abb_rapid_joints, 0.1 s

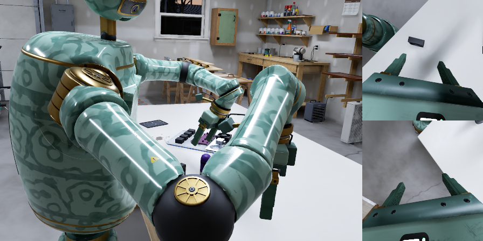R joints 70 56 -49 122 145 -147 131, 412 -276 251, -1 0 -100, 22 98 0, 96. L joints 91 48 -92 115 146 -133 75, 361 240 180, -36 21 -91, 66 75 -9, 81. Torso joints 308. Base. Camera 210 -794 557, 7 96 -28, 100 -6 4
T_ROB_R: MoveAbsJ [70.4,56.5,-49.3,121.7,145.2,-147.1,131.1], vmax, fine, tool0;
T_ROB_R: g_MoveTo 96.3;
T_ROB_L: MoveAbsJ [90.6,47.6,-91.6,115.2,146.4,-132.6,75.4], vmax, fine, tool0;
T_ROB_L: g_MoveTo 81.3;
Set_torso [307.9];
Set_base [0.0,0.0,0.0];

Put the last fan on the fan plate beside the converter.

T_ROB_R: MoveAbsJ [70.4,56.5,-49.2,121.8,145.2,-147.1,131.0], vmax, fine, tool0;
T_ROB_L: MoveAbsJ [89.0,39.2,-100.6,109.9,148.1,-133.9,80.1], vmax, fine, tool0;
